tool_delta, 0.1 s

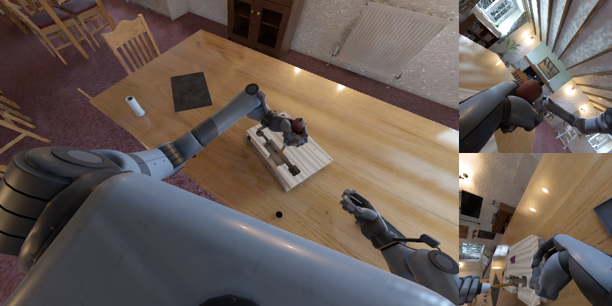R 378 528 122, -75 -1 67, 55 57 62, 0, tips 18 39 107, 24 50 109, 6 43 72, -13 41 64. L 208 405 231, 7 -3 -100, -100 2 -7, 0, tips 38 -58 105, 24 -36 71, 6 -35 71, -12 -31 65. Base. Head 21 62. Camera 648, 0 88 47, 100 0 0

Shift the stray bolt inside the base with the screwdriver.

R500500500t500500500i500500500m500500499r500500500 L501500500500499500500t499494497i501492485m501492487r499490489 B500500500
